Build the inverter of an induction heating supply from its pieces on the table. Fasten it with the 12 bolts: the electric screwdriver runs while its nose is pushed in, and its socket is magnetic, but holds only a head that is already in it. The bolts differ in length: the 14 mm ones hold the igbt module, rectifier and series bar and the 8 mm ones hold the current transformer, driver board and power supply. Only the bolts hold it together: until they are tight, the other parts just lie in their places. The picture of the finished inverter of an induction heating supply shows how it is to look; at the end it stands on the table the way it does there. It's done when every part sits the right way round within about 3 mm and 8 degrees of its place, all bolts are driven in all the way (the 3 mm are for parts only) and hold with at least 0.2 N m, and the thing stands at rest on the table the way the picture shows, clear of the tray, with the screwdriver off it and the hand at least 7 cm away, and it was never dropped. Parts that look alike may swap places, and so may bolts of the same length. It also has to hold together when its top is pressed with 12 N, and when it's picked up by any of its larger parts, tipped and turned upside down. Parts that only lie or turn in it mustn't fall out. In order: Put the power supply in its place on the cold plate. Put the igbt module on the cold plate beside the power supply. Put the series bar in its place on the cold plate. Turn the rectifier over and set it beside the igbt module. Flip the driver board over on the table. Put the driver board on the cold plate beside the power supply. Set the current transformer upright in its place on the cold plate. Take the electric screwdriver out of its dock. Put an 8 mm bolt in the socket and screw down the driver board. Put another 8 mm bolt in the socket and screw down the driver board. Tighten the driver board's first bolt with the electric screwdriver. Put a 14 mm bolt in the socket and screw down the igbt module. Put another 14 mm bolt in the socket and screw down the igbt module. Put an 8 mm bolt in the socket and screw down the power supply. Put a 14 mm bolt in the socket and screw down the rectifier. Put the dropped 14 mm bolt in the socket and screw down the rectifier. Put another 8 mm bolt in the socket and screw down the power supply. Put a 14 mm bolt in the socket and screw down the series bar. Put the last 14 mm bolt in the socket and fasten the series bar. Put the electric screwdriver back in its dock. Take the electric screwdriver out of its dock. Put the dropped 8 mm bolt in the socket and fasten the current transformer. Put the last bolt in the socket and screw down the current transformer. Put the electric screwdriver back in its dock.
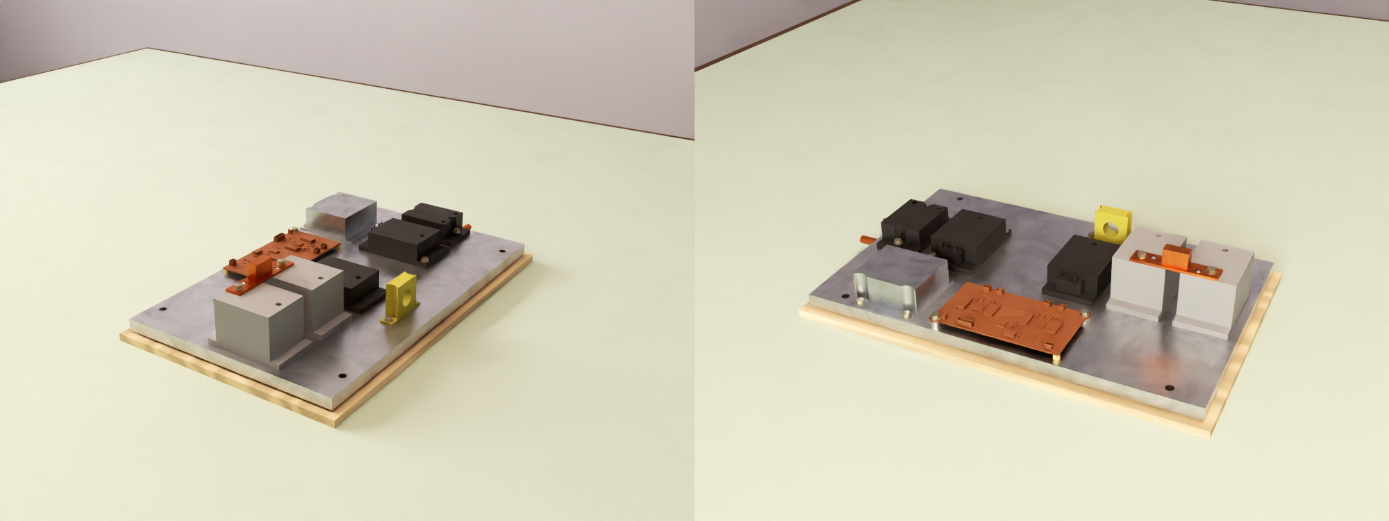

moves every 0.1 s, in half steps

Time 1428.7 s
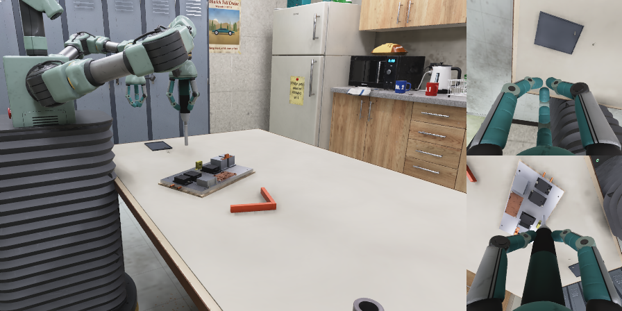C516 R460542544501600501419501559027t500477646i518511646m482510646e458498474 L389556655500600500596500472007t500512647i510494647m490494647e323489676

L525522481500458500500
L536530474500440500500
L547538467501426498500
L554544462501414498500
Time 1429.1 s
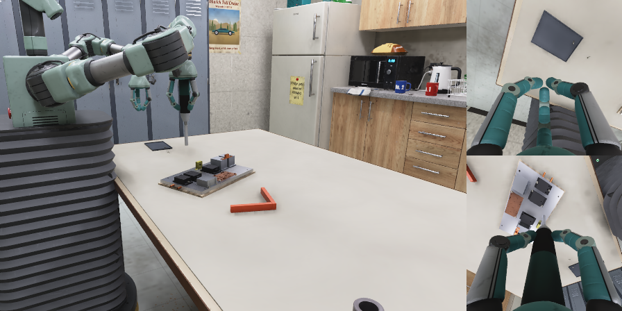C516 R460542544501600501419501559027t500477646i518511646m482510646e458498474 L395560652499600500600501500007t500512647i510494647m490494647e330491676

L558550460501408498500
L559550458500404497500
L559552458498402499500e582530487
Rm534475468 L559552458498400499500
